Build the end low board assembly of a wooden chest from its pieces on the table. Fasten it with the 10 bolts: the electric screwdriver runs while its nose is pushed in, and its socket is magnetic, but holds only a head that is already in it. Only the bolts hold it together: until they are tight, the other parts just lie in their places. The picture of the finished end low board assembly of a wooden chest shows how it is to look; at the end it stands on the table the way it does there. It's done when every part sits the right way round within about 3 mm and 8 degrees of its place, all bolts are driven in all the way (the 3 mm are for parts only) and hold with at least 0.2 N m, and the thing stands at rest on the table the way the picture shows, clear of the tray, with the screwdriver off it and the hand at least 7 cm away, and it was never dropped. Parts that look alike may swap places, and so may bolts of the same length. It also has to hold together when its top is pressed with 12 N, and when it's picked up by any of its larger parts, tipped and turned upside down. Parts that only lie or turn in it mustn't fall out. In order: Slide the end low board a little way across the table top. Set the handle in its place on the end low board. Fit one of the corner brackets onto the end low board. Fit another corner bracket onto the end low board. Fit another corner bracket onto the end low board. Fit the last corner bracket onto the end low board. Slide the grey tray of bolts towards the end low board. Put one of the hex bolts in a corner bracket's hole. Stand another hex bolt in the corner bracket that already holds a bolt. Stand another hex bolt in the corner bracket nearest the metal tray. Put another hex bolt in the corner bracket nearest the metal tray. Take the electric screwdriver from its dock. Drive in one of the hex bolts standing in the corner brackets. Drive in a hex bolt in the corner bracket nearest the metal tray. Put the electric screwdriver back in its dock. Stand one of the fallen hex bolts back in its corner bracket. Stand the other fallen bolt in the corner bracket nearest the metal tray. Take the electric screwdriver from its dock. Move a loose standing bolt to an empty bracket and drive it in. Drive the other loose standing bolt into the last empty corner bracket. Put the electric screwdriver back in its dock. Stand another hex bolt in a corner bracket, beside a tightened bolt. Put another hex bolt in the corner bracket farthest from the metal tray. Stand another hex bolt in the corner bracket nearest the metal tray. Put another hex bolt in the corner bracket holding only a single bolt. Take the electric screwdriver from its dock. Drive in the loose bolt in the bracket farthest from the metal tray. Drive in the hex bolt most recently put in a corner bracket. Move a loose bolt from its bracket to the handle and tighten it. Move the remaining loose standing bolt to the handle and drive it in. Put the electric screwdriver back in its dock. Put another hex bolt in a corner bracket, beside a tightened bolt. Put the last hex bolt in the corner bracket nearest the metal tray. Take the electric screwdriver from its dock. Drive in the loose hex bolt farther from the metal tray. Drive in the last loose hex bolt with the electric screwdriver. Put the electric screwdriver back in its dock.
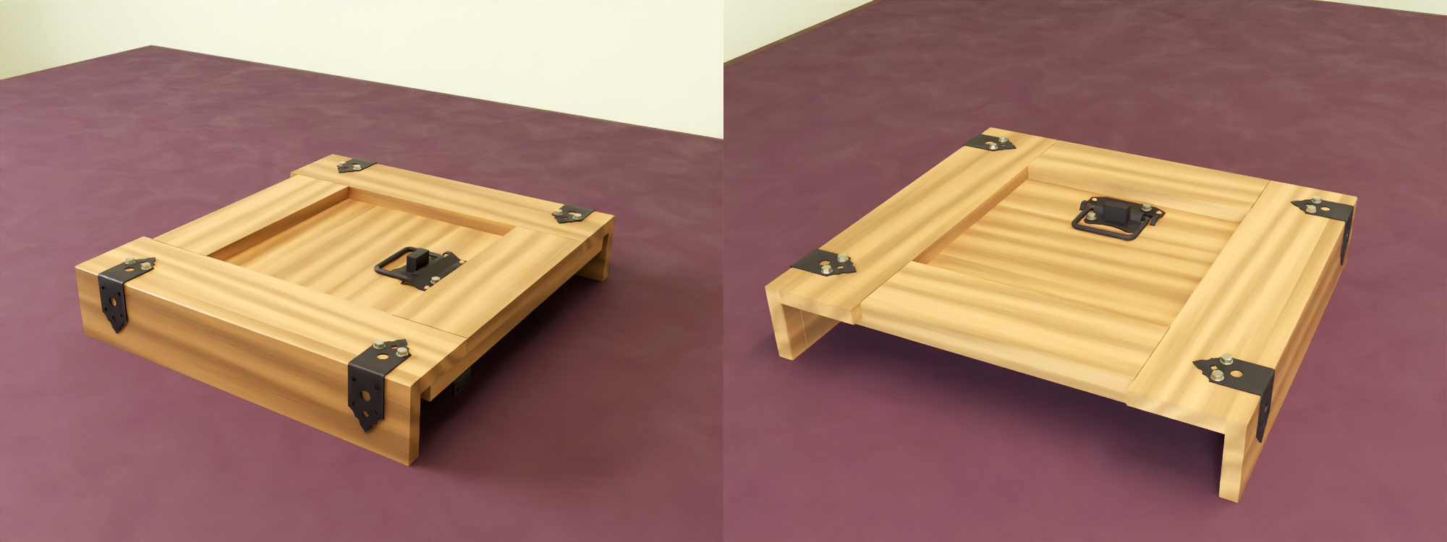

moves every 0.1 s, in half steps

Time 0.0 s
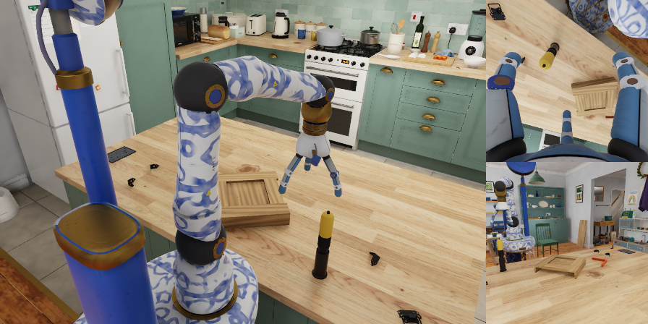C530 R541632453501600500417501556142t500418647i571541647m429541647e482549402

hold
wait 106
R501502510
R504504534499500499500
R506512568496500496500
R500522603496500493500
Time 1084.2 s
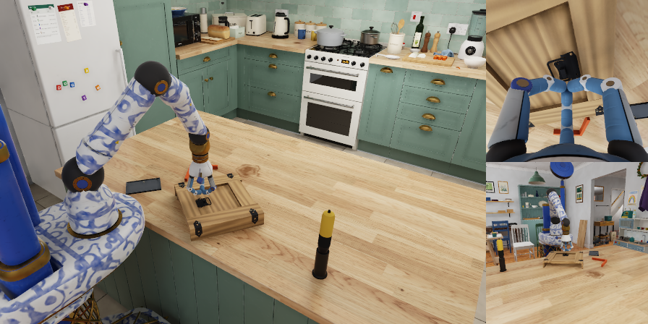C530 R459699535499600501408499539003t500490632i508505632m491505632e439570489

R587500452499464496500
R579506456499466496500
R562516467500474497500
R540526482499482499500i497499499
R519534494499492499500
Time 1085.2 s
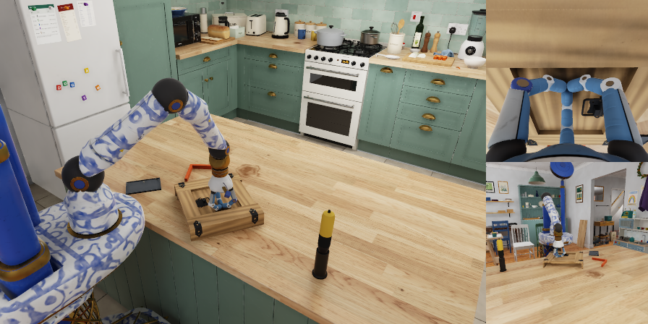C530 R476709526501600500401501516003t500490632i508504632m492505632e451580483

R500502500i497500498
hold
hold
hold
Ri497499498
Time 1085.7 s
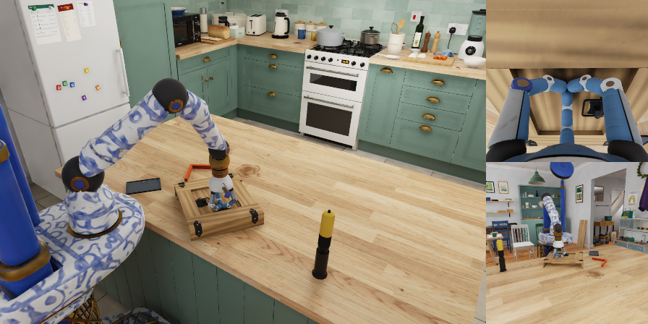C530 R476709526501600500401501516003t500491631i508505632m492505632e451580483

Rt500501499i498499499m503499498
Rt500501500i499500500m501500500
Rt500499500i501500500m499500500
Rt500498500i501501500m498501500
Rt500497500i502501500m498501500
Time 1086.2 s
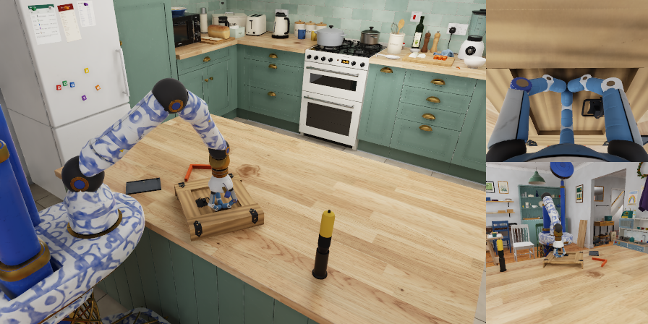C530 R476709526501600500401501516004t500490632i509505632m491505632e451580483

Rt500497500i503502500m497502500
Rt500497500i504502500
Rm498501500
Rt500498501m498501501
hold
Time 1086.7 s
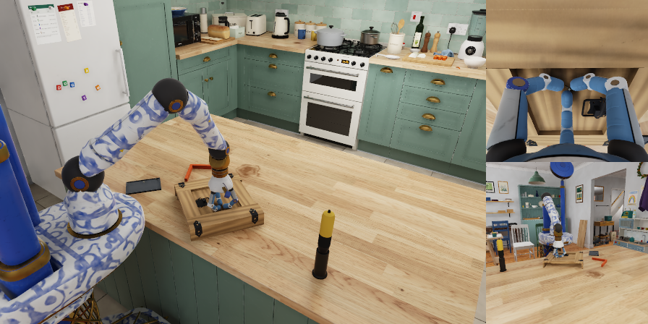C530 R476709526501600500401501516013t500486632i513507632m488507632e451580483

R500498500
R500492500
R500484500
R501482499500504500500
R501484499500510500500
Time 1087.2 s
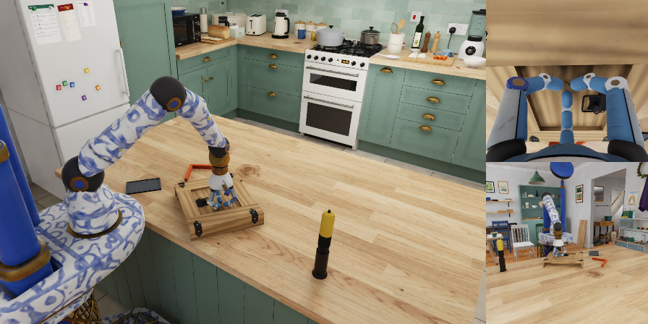C530 R476706526501600500401501517014t500485632i513507632m487507633e450579482

R501490499500520500500
R499496499500530500500
R500498497500540500500
R501498499500548500500
R501498499500554500500
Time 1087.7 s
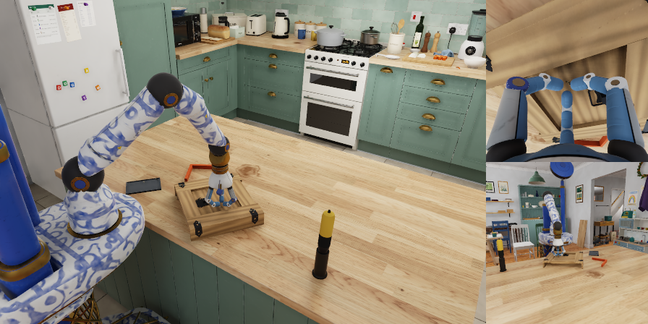C530 R477705527501600500414501550014t500485632i513507632m487507633e448577484

R500498497500558500500
R500498497500558500500
R502498496500558500500
R502496496500558500500
R502496496500556500500
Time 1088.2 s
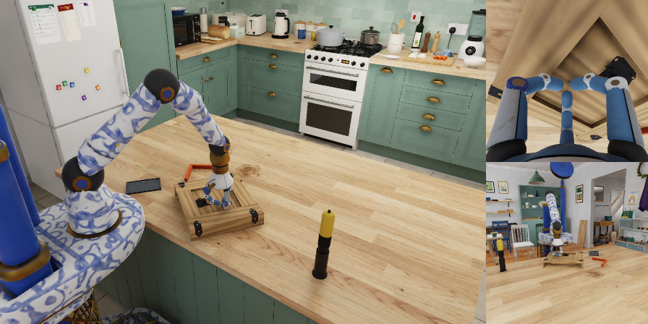C530 R478704527501600500448501585014t500485632i513507632m487507633e445575488

R500496497500558500500
R500496497500558500500
R502496496500558500500
R502496496500556500500
R500496497500558500500
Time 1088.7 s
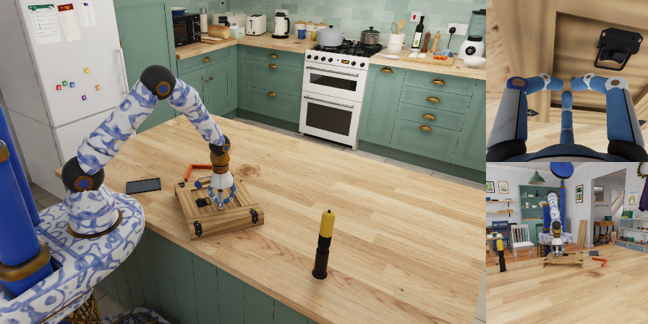C530 R480703527501600500505500600014t500485632i513507632m487507633e442574491

R500496497500558500500
R502496496500558500500
R502496496500556500500
R502496496500556500500
R502496496500558500500
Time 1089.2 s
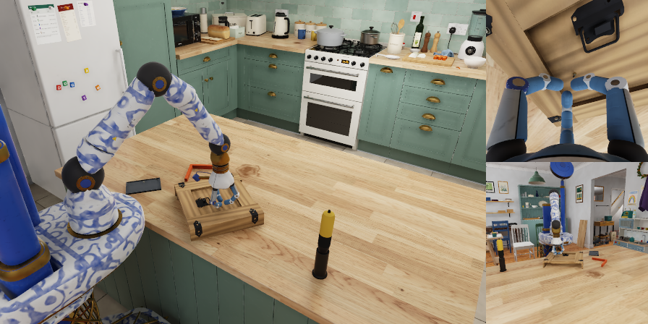C530 R483702526500600500556500583014t500485632i513507632m487507633e439572495

R500496497500558500500
R501496499500558500500
R502496496500558500500
R502496496500556500500
R500496497500558500500
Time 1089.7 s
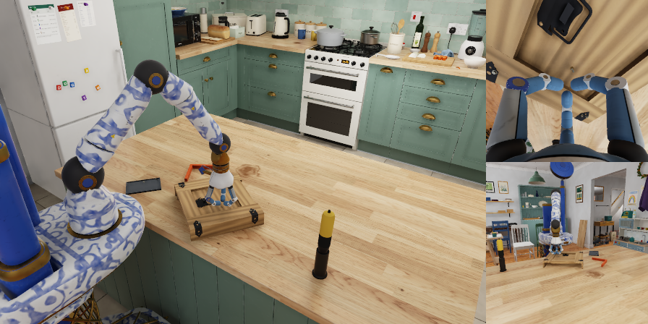C530 R484701523500600500591500542014t500485632i513507632m487507633e436572499

R500496497500558500500
R500498497500554500500
R502498496500550500500
R503498497500544500500
R501498499500536500500
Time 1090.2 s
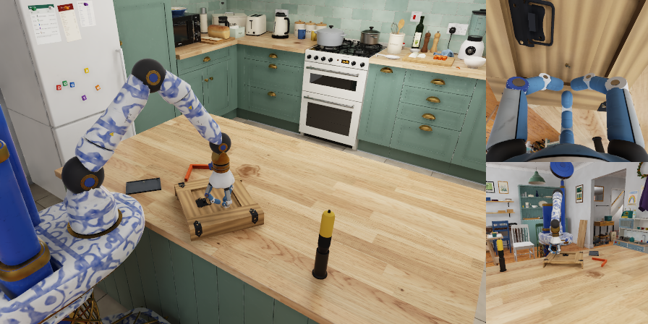C530 R485701521500600500600500500014t500485632i513507632m487507633e433572502

R500498497500528500500
R499500499500520500500
R500500500
hold
hold
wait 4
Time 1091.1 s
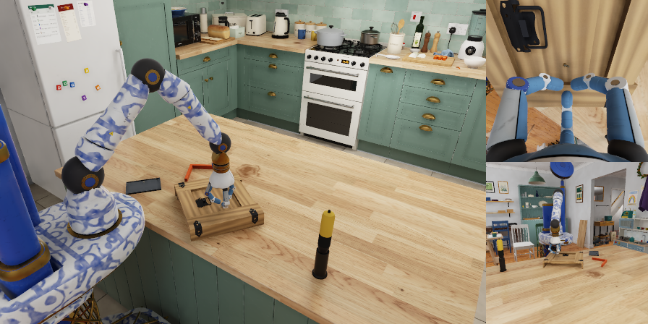C530 R485701520500600500599500485014t500485632i513507632m487507633e433572503

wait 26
R500498500500496500500
R501498501500488500500
R503500503500476500500
R504500504500466500500
R505498506500458500500
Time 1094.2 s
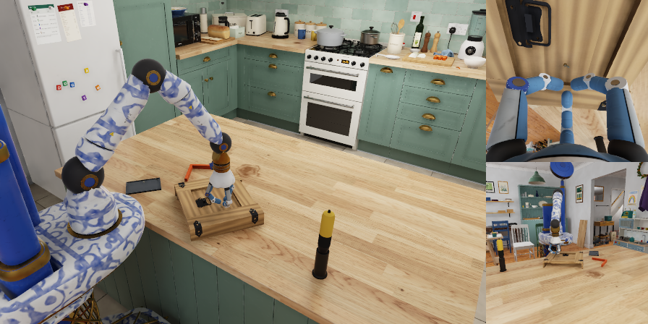C530 R486701521500600500600500497014t500485632i513507632m487507633e434572502

R504498507500450500500
R505500509500444500500
R505500509500440500500
R505500509499442501500
R504500507499448501500
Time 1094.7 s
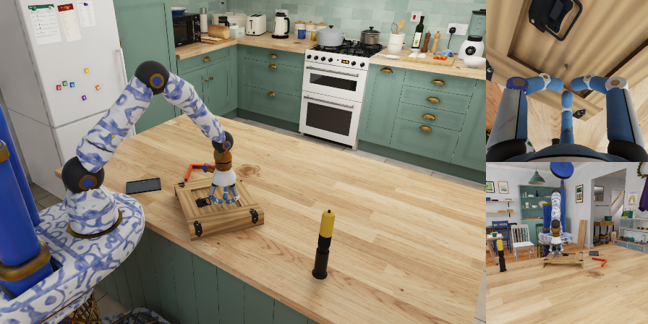C530 R486701526500600499587501550014t500485632i513507632m487507633e437573499

R503500506500454500500
R503500503500462500500
R503500503500468500500
R501500504500476500500
R501500501500484500500
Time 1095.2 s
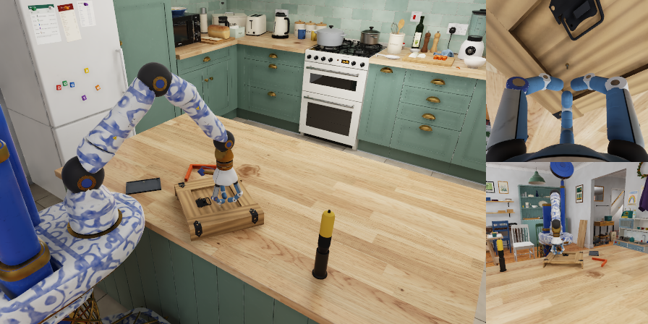C530 R486701528500600499565501576014t500485632i513507632m487507633e438573497

hold
hold
hold
hold
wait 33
R496500501500500494500
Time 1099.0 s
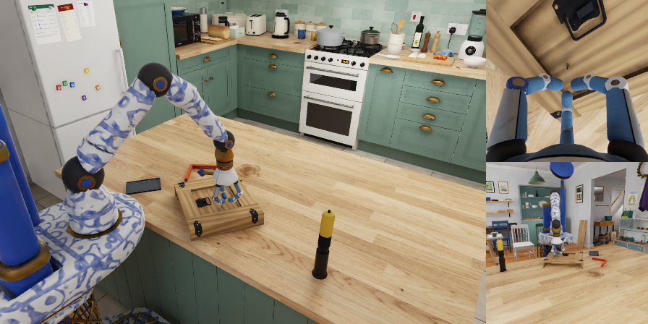C530 R486701528500600499563501578014t500485632i513507632m487507633e439574497

R491504503499500487500
R484510504497500479500
R483514502494502470500
R481514504494502467500
R483512505494502470500
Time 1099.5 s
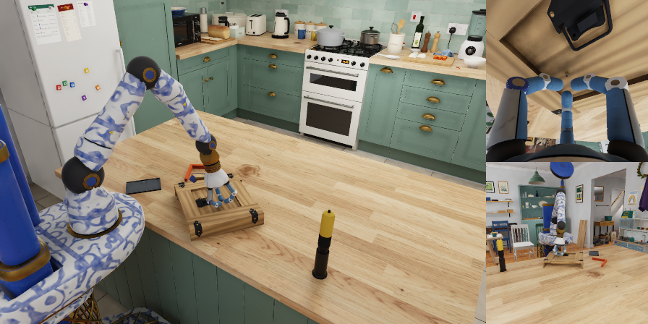C530 R484703528520598496562490578014t500485633i513507632m487507633e429571507

R486510505495500477500
R490510504496500481500
R494510500498500489500
R497510500
R500508500
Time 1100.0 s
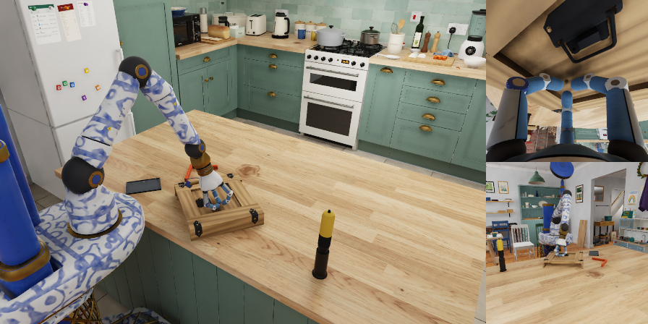C530 R482706529533594493561484578014t500485633i513507632m487507633e419574518

R500504500
hold
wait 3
R500502500
hold
R500504500
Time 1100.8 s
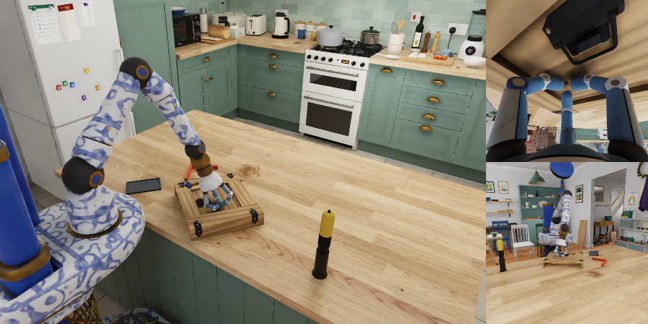C530 R482706529533594493561484578014t500485633i513507632m487507633e419574518

R500504500
R500504500
R499504499
R499504499
R500500500t500499500
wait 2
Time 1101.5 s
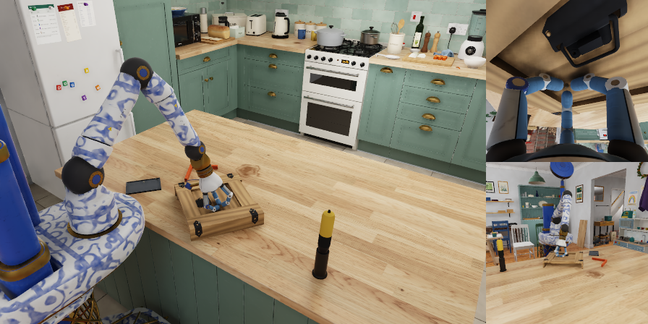C530 R482707529533594493561484578014t500485632i513507632m487507633e420575519

Rt500499501
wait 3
Rt500501501i499500501m502499500
R500502500t500505500i496498500m504498500
R500504500
R500506500t500505500i496497500m505497500
Rt500504501i496497501m504497500
Rt500503501m505497500
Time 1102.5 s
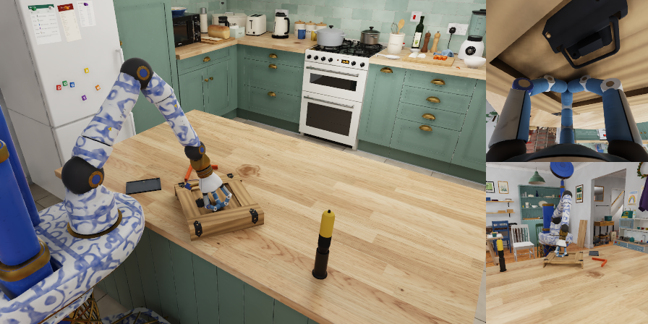C530 R482708529533594493561484578002t500491632i508505632m492505633e420575519

Rt500499500i500499500m501499499
R501504499t500501498i497498497m504498497
Rt500502497i496497496m504498496
Ri497498497
Rm503499498
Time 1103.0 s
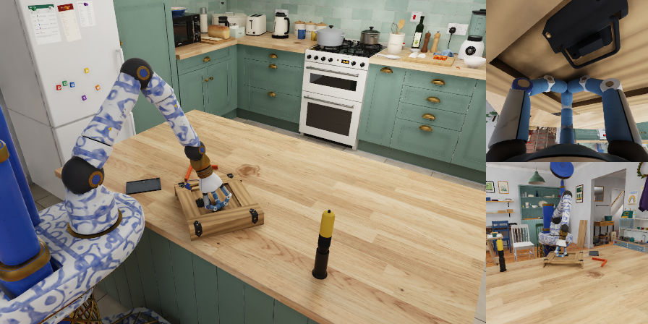C530 R482708529533594493561484578001t500491631i508505632m494504631e420575519

Rm503499499
Ri496497497
Rm502499500
hold
hold
hold
hold
hold
Rt500503498
Ri496496496
hold
hold
hold
Rm501500501
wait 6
R500496500
R500490500
R501484499500502500500m502499500
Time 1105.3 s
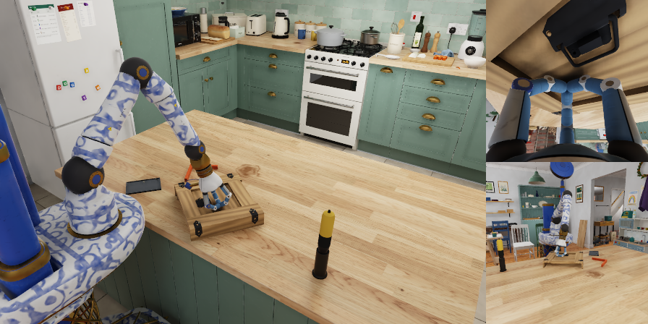C530 R482707529533594493561484578001t500491631i507504631m493504633e419575518

R500480497501504501500
R500484497506512503500i496499499m504498498
R503492497508522506500
R504498496510534510500
R505498493511540512500i496498498m503498498
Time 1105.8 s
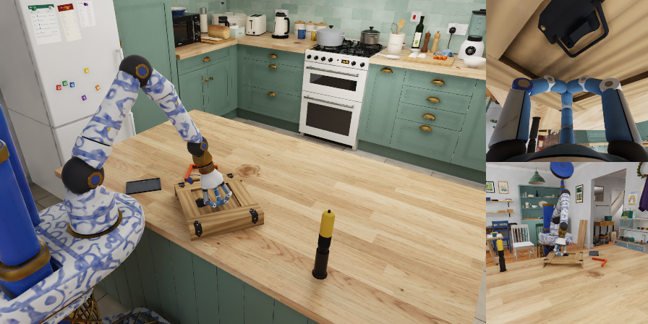C530 R483704528528596493573483566000t500491632i507504631m493504633e422572514

R503498492514542512500i496498497
R505498493515544513500
R505500493514546515500
R506500492512546513500
R503500492509548513500
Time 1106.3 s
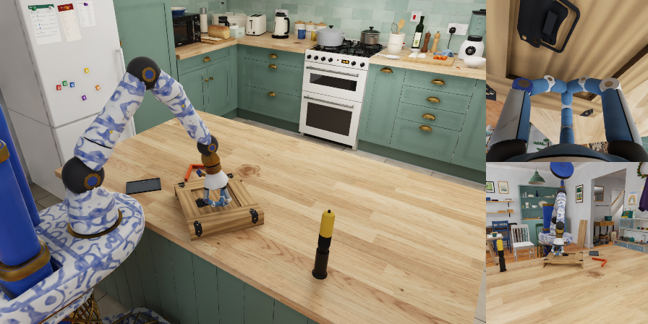C530 R484704525514599496595487529000t500491632i507504631m493504633e428572508

R503498492508546514500
R505500493505542514500
R503500494505538512500
R502500496504530510500
R502500496504522507500
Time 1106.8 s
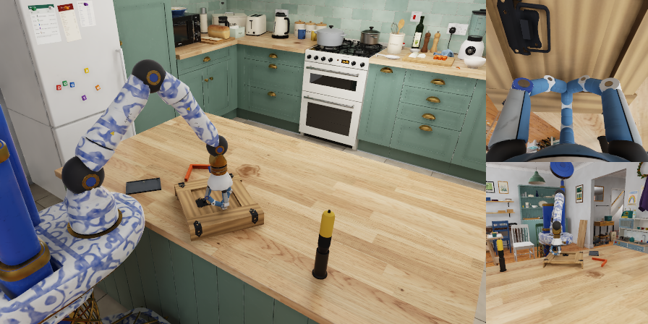C530 R484704522502600498600498491000t500491632i507504631m493504633e433574506

R503504492504514504500
R503506489
R503504489500502500500i497498497
R502502490
R502500490
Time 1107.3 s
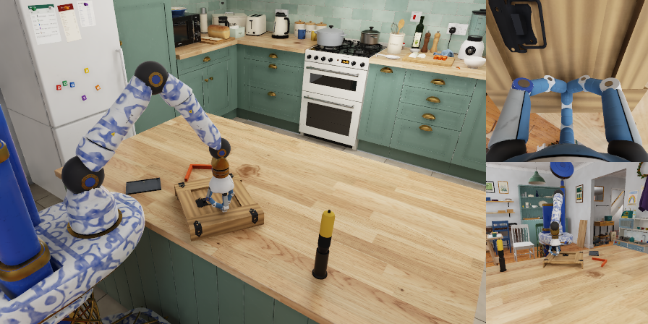C530 R485705519500600500599500484000t500491631i507504631m493504633e434574504

R503500492
hold
hold
R499494501
R497488503
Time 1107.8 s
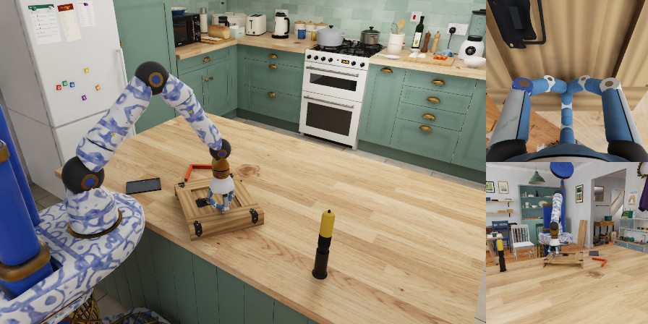C530 R485705518500600500599500484000t500491631i507504631m493504633e435574504

R489482494
R479478481501498501500
R473484465504488504500
R466492452510474507500
R458498438514464509500
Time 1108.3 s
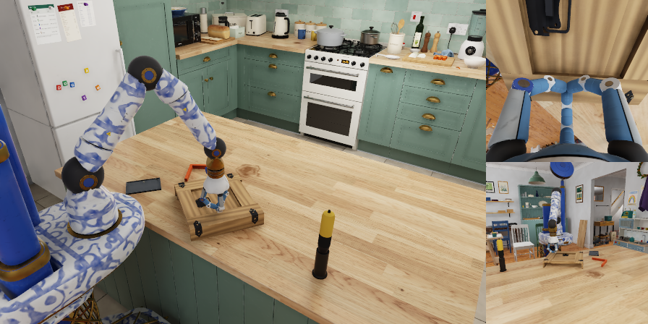C530 R479701512497600503600503494000t500492631i507504631m493504633e433568496

R450498429515460510500
R449498433515462510500
R457498442512468510500i497497498
R469498455510476507500
R477498467508482506500
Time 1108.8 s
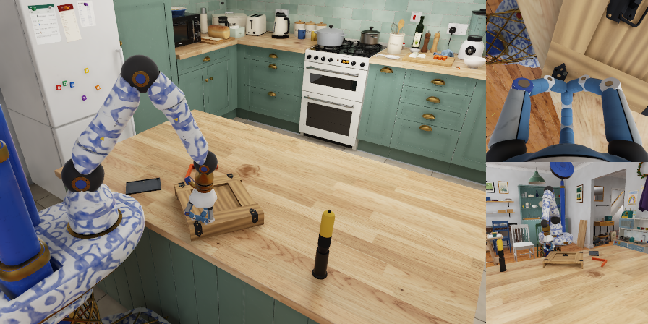C530 R467701498487598513596509526000t500491631i507503631m493504633e434564478

R487498483504490504500i496499498
hold
Rt500503499m504498497
Rm503498498
hold
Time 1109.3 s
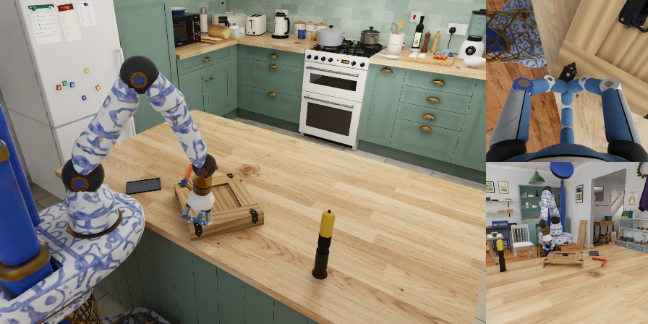C530 R465701496485598514595510530000t500492632i507504631m493504633e435564476

Rt500503498i496497497m504498498
hold
hold
hold
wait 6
R499502501m504498497
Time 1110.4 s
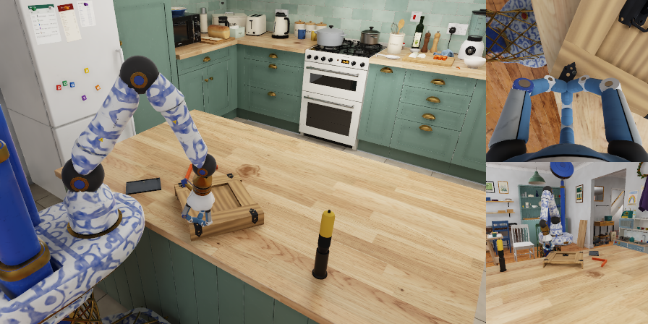C530 R465701496485598514595510530000t500492632i507504632m493504633e435564476

R491504505
R485506511
R485506514
R487504512i496498497
R488504511
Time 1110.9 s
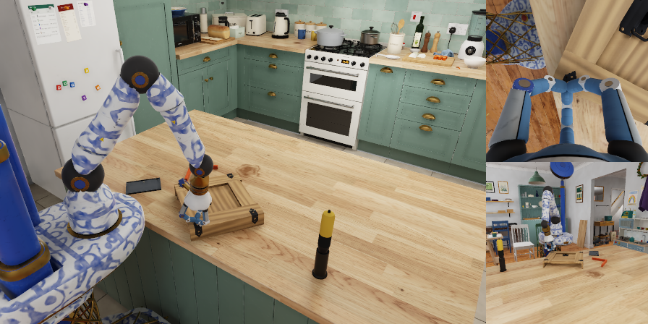C530 R462702498485598514595510530000t500492632i507504632m493504633e435564477

R488506508
R494508505
R499506501
hold
hold
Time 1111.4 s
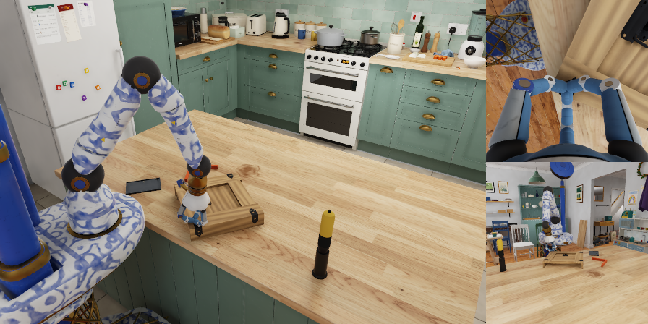C530 R460704500485598514595510530000t500492632i507504632m493504633e435565477

R500500500
hold
hold
hold
R500502500
hold
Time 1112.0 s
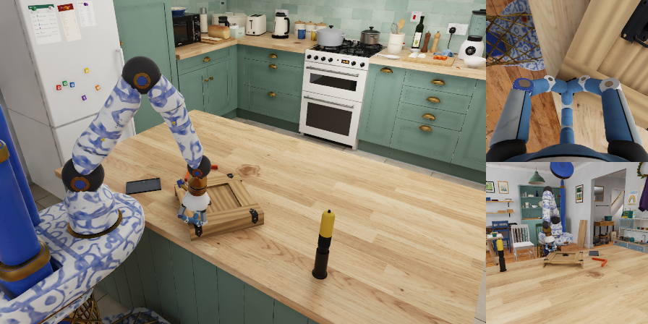C530 R460704500485598514595510530000t500492632i507504631m493504633e435565477

hold
R501500501
hold
R500500500
R499500499
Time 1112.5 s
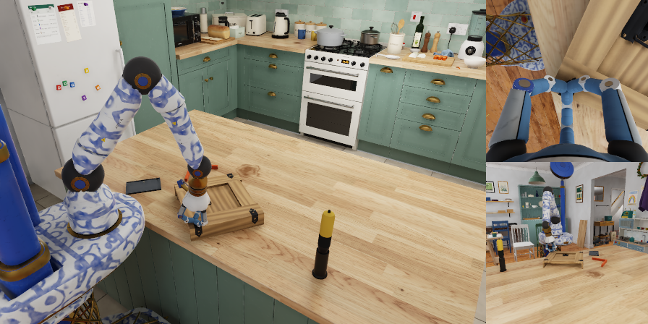C530 R461704500485598514595510530000t500492632i507504631m493504633e436565478

hold
R499502501
hold
R500500500t500503498
hold
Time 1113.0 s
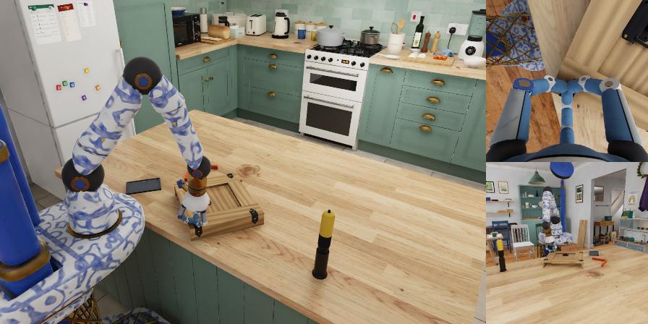C530 R460704500485598514595510530000t500492632i507504631m493504633e436565478

hold
hold
hold
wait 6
R501502501
hold
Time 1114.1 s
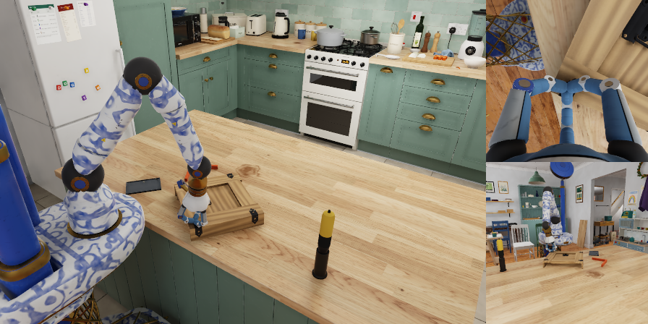C530 R460705500485598514595510530000t500492632i507504631m494504633e436565478

Ri496497497
R500500500
R499500499
hold
hold
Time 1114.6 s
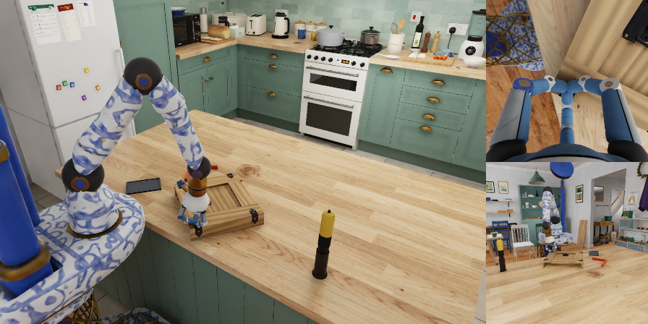C530 R460705500485598514595510530000t500492632i507504631m494504633e436565478

R501502499
hold
hold
R499500501
hold
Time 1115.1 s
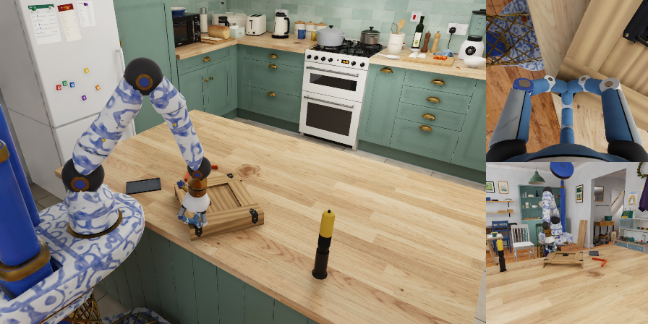C530 R460705500485598514595510530000t500492632i507504631m494504633e437566478

hold
R500500500
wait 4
R503500500
R503502500
R503502500
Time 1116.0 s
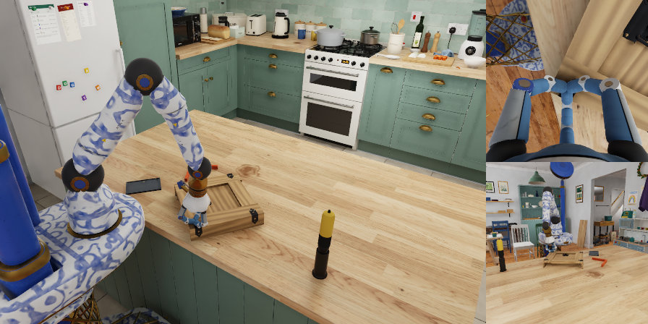C530 R461705500485598514595510530000t500492632i507504631m493504633e437566478

hold
hold
R499500501
hold
R499502501
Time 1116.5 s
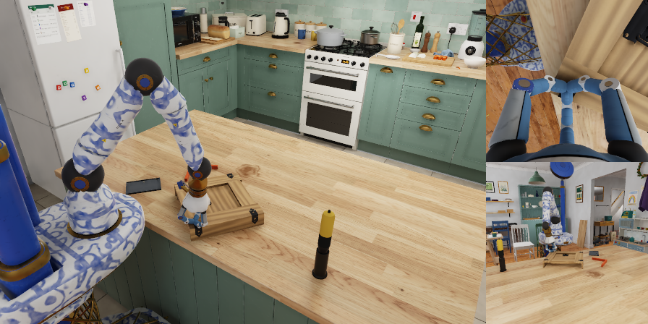C530 R461705500485598514595510530000t500492632i507503631m493504633e437566478

R499502499
hold
R500500497m503497498
R503500497
hold
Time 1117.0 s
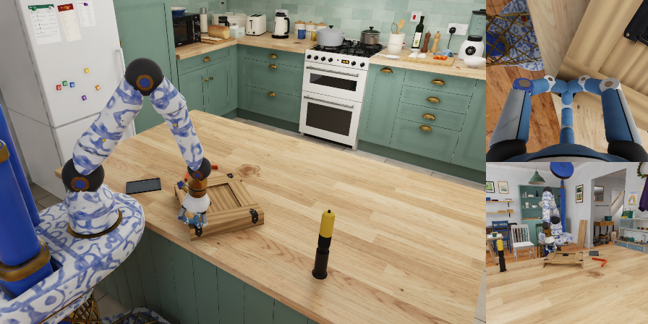C530 R461705500485598514595510530000t500492632i507504631m493504633e437566478

hold
R500502500m503498498
hold
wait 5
Rt500502499i498499499m502499499
Rt500500499i499500500m501500500
